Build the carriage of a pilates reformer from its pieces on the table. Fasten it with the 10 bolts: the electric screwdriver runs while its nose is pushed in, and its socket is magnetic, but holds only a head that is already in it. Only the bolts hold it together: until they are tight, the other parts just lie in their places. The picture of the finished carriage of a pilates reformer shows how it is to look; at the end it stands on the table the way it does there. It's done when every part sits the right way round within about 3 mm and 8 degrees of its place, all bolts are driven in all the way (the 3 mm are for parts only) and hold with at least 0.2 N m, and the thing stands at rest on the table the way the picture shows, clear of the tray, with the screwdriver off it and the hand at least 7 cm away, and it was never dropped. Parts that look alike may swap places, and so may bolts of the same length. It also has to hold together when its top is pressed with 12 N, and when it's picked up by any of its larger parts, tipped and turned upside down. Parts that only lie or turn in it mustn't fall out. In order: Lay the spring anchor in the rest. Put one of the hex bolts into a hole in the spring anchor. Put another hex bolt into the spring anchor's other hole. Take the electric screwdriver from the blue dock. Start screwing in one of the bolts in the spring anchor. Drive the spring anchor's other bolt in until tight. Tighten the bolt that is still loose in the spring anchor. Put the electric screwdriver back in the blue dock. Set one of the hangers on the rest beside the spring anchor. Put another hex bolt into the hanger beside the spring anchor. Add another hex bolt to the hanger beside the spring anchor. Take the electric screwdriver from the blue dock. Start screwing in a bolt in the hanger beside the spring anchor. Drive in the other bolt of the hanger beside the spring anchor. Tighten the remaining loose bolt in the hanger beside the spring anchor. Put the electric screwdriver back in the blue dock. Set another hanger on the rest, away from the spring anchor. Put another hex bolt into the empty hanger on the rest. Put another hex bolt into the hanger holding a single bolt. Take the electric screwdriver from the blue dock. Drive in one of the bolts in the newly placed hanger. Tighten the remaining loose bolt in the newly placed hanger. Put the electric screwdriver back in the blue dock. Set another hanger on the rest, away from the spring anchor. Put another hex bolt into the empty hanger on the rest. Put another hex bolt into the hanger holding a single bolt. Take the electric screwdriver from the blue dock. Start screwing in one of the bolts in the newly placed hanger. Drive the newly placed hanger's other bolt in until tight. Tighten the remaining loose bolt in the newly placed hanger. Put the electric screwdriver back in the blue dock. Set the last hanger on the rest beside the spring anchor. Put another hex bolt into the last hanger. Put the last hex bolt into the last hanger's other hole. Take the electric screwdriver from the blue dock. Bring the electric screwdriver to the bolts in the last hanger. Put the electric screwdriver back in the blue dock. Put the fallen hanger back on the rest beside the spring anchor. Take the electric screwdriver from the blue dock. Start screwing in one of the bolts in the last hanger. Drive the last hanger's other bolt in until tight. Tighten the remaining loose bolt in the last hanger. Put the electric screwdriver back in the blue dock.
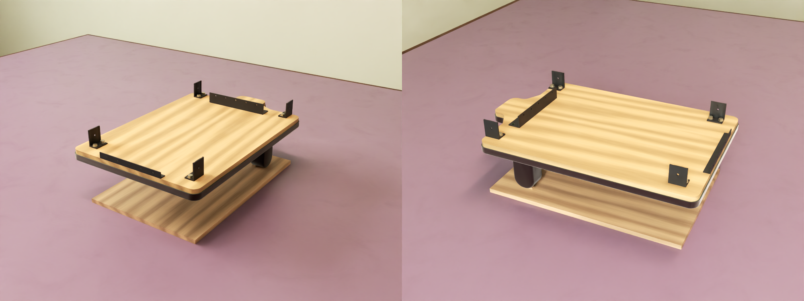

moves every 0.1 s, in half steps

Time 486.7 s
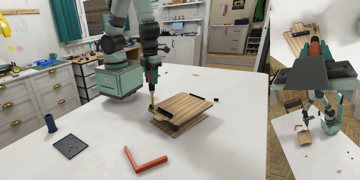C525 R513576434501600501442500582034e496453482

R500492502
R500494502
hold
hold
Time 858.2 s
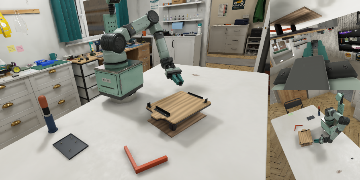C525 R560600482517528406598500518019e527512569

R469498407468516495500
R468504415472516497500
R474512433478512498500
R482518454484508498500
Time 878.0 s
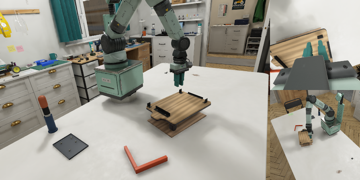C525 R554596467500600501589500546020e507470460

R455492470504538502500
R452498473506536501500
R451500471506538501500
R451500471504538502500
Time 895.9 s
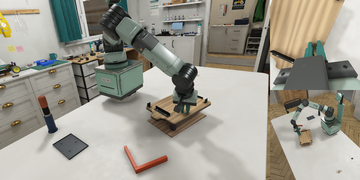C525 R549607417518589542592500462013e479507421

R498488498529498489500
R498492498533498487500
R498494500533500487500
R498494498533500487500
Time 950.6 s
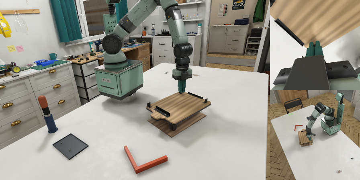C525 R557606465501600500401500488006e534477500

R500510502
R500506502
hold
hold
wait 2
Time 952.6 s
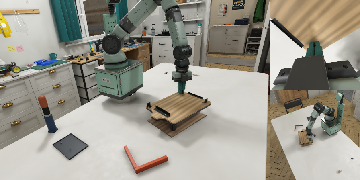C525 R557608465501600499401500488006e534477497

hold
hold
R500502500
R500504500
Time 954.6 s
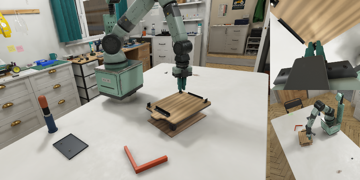C525 R557602465501600499401500488011e530473496

hold
hold
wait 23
R498498498
R479494486500504500500
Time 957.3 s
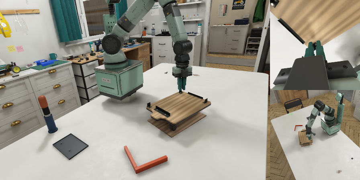C525 R557602465501600499401500488011e530473496

R457490470500508500540
R434486455500512500540
R419482446500516500540
R409482443500516500540
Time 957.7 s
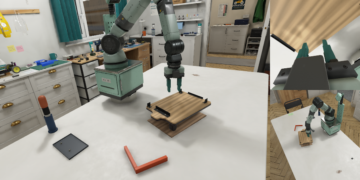C525 R542598455501600499400501498051e523468489

R407482445500516500500
R407484447500516500500
R408484449500518500500
R406484451500518502500
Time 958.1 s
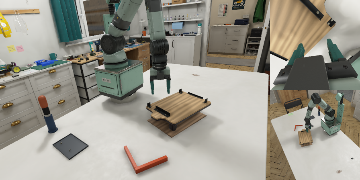C525 R522595444501600499401501510070e512463479

R408482455500518502500
R407482459500518502500
R405482461500516500500
R401484464500516500500
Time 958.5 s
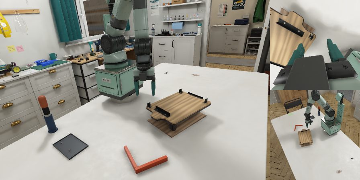C525 R505592437501600499402501521070e501459472

R401484466502518500500
R403482467502518502500
R401478466500518502500e461492486
R398478470500518502500
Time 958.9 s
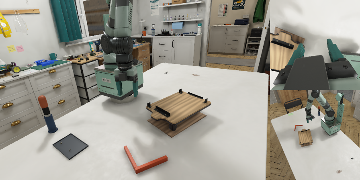C525 R481587429500600499406501535070e490457468

R400480476500518500500
R400480478500518500500
R397482480500518500500
R395482484500518502500
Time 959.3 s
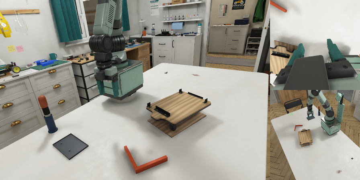C525 R459583425501600499412501547070e480455465

R395482486500518502500
R395482488500518500500
R392482490500520500500
R394482494500520502500
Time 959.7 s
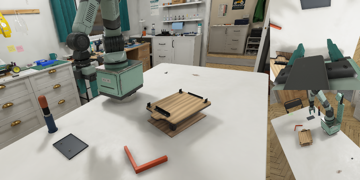C525 R437579423500600499419501559070e471456462

R396482496500518502500
R396482498500518500500
R391482502502518500500
R393482506502518500500
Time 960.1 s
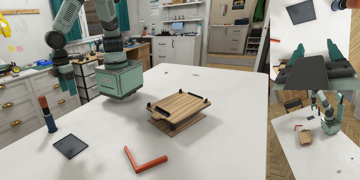C525 R415575424500600500427500569070e462458458

R397482510500518500500
R394484512500518502500
R394486512500518502500
R400492513500516500500e452526473
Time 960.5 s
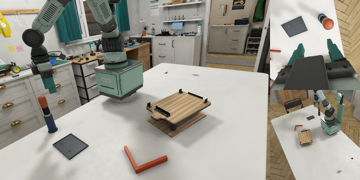C525 R395572426500600500436500577070e452461455

R408496513500514500500
R433502512500512500500
R455506508500508500500
R480506504500504502500
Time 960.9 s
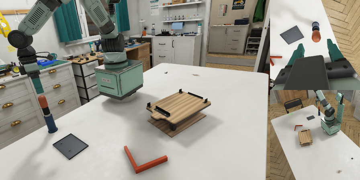C525 R380572429500600500443500582070e443466451

hold
hold
hold
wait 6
R500502500500500500488
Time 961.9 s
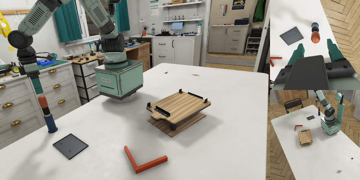C525 R380572429499600500443500582070e443466451

R500522502
R500550504500500498500
R500568504
R500570502
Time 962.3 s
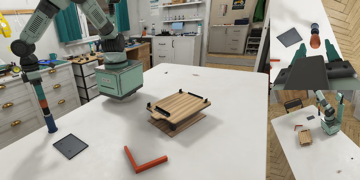C525 R380583430500600500443500582058e440470448

R500564500
R500554500
R500538500
R500526500
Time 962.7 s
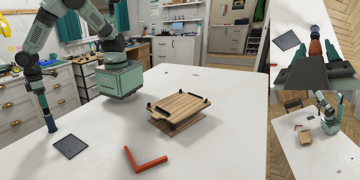C525 R380593429500600500443500582058e435476444

R500518500
R500510500500500500460
R500504500500500500460
R500502500500500500460
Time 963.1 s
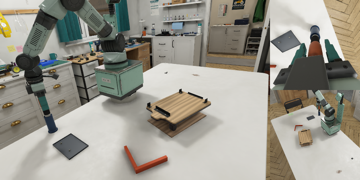C525 R380595430500600500443500582049e434477443

R500500500500500500460
R500500500500500500460
R500500498500500500490
R500500498500500500490
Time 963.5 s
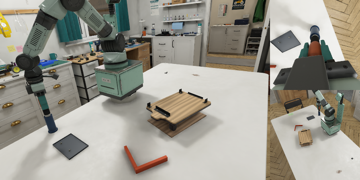C525 R380595430500600500443500582034e434477443

R500500498500500500490
hold
hold
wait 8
Re480486522
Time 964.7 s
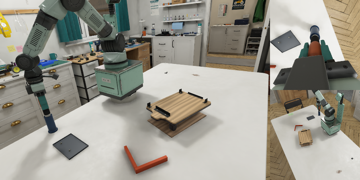C525 R380595430500600501443500582034e434477443

hold
hold
hold
hold
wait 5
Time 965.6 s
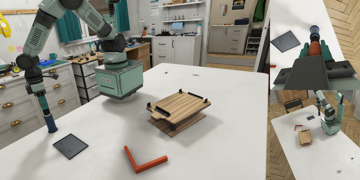C525 R380595430500600501443500582034e432476445

R500490500
R498478500
R498456500
R500434500
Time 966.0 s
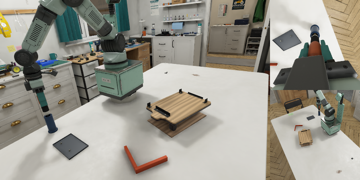C525 R379589429500600500443500582034e433473447

R500418500
R498410502
R500412500
R504420500
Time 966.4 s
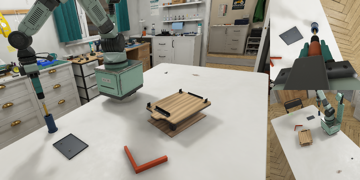C525 R379573430500600500443500582034e440465454

R527446495
R553474489
R580490486
R596492483
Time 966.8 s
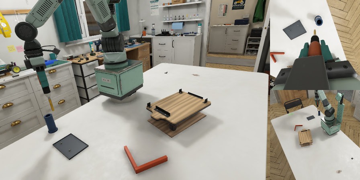C525 R392566427500600500443500582034e448459458

R608494482
R612496485
R612498489
R611498493
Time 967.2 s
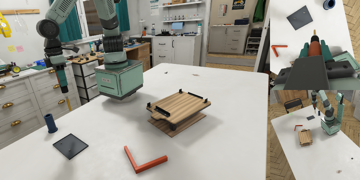C525 R415565424500600500443500582034e461454465

R613498495
R615498497
R614496501
R616496505
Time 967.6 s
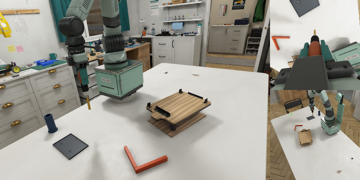C525 R439565423500600500443500582034e470451473

R615496511
R613498515
R611500519
R608502522
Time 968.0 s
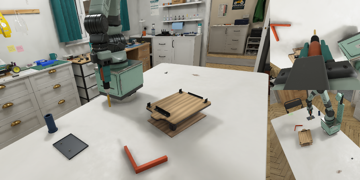C525 R463565426500600500443500582034e475448481

R610502525
R610500529
R606500530
R606502530
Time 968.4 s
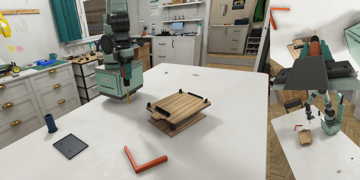C525 R486566432500600500443500582034e479447487

R607502534
R605500538e532502521
R605500540
R605504540
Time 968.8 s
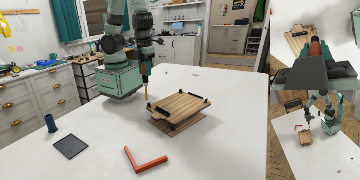C525 R509566440500600500443500582034e486448491

R606502544
R602500548
R602498552
R597500554
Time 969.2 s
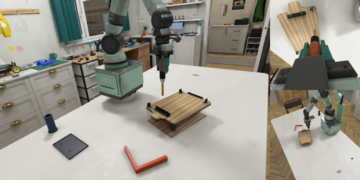C525 R531567450500600500443500582034e494450495

R593504555
R591508557
R585510554
R578512550
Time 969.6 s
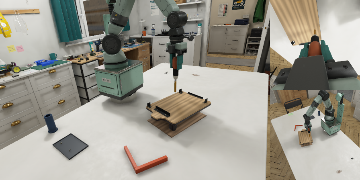C525 R549569461500600500443500582034e504453499

R560514540
R538514526
R517508512
hold
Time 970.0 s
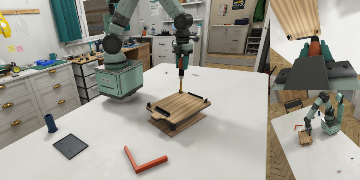C525 R556571466500600501443500582034e510456502

hold
R500498498
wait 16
R502500502
R512504503
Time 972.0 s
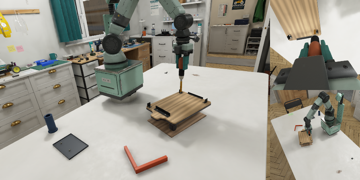C525 R557571465500600501443500582034e510456502

R520508506
R518510506
R510514505
R504512500
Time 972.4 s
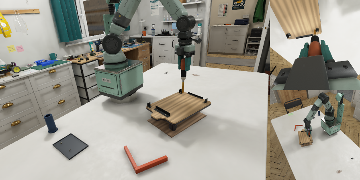C525 R560573466500600501443500582034e513458502

R502510500
R500506500
R500504500
hold
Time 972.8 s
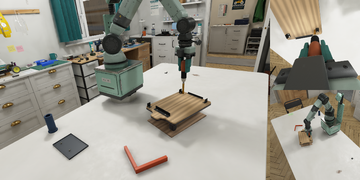C525 R560576466500600501443500582034e514459501

R500500500
hold
hold
hold
